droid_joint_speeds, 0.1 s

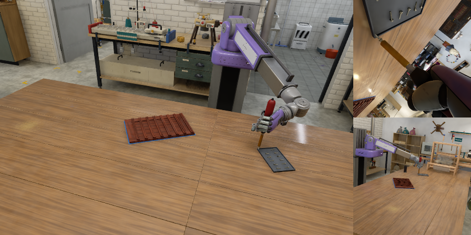R joints -31 72 190 -79 -81 10, 701 136 131, -1 -99 -11, 98 1 -21, 0, tips 35 65 101, 19 34 78, 5 29 74, -8 26 68, -20 28 67. Torso joints 655. Base. Camera 1623 38 663, -83 -20 -52, -27 96 5

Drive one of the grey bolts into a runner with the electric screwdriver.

[-0.01, 0.00, 0.002, 0.00, -0.01, 0.00, 1.00, 0.000, 0.000, 0.000, 0.000, 0.000, 0.000, 0.000, 0.000, 0.000, 0.000, 0.000, 0.000, 0.000, 0.000, 0.000, 0.000, 0.000, 0.000, 0.00]
